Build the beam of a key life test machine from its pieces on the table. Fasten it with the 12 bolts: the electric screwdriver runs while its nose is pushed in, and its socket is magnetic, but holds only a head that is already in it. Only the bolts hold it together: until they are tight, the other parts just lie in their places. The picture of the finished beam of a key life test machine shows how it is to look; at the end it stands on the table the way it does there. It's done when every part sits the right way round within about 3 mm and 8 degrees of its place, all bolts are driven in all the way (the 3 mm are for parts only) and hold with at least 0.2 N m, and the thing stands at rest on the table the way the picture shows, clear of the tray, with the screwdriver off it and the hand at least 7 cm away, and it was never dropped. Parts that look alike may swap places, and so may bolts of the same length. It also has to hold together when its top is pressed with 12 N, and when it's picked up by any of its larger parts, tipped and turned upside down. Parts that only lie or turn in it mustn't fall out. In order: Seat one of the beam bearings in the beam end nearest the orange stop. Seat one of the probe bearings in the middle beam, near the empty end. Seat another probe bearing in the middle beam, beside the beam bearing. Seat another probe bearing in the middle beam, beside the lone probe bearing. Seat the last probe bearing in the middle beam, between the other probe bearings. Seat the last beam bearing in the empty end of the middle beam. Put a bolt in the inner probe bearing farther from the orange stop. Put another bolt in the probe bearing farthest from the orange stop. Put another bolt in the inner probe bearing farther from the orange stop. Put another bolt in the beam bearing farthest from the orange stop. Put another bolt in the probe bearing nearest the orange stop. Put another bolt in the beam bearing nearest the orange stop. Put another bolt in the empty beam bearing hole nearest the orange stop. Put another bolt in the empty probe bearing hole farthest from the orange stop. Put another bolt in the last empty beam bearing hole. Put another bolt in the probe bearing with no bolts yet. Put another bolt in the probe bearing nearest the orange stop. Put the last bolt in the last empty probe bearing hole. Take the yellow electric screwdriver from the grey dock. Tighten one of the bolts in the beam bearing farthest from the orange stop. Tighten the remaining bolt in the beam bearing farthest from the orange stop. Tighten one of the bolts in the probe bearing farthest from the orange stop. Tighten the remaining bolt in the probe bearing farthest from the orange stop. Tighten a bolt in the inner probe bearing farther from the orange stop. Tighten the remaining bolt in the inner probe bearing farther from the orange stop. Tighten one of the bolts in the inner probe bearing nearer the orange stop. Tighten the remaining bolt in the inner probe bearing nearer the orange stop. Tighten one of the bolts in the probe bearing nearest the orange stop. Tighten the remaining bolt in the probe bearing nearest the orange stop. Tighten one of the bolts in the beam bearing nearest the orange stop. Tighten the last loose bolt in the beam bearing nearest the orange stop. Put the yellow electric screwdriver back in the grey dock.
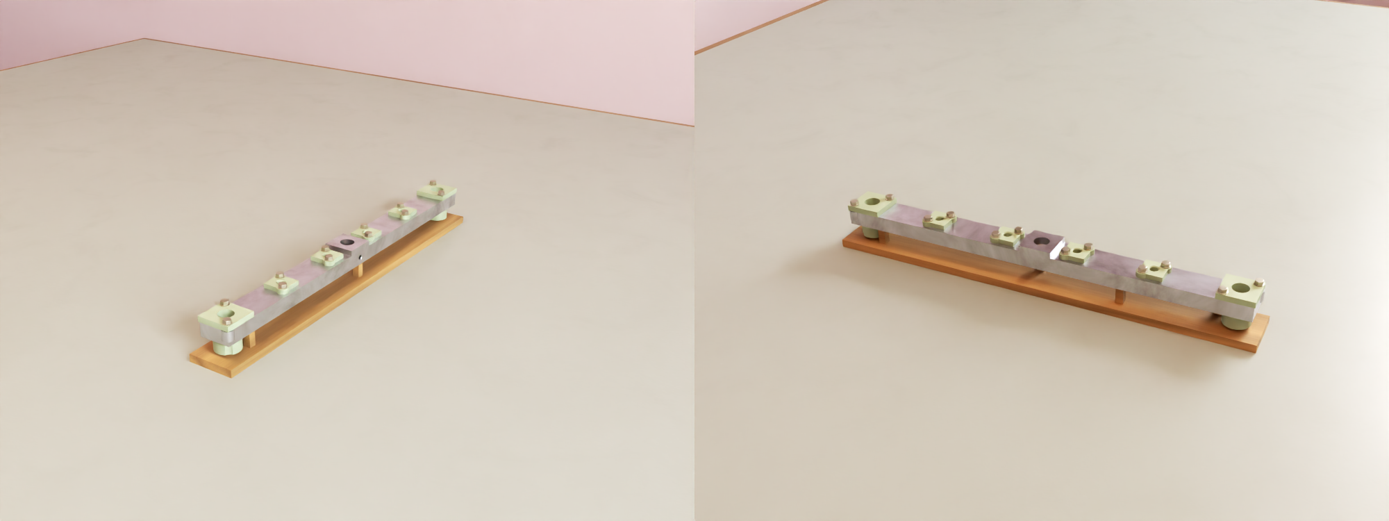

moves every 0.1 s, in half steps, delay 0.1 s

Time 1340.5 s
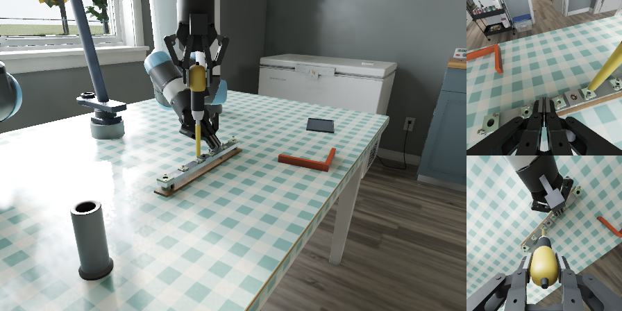C523 R481528424501600499598499521036 L490572443559563449428511431002

R498506508
R499506503
R500502500
hold
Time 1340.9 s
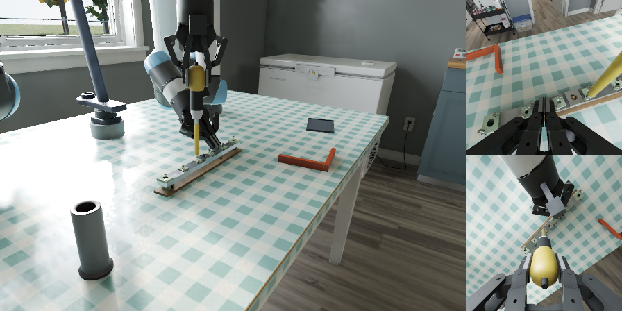C523 R480529427501600498598500521036 L490572443559563449428511431002

hold
hold
hold
hold
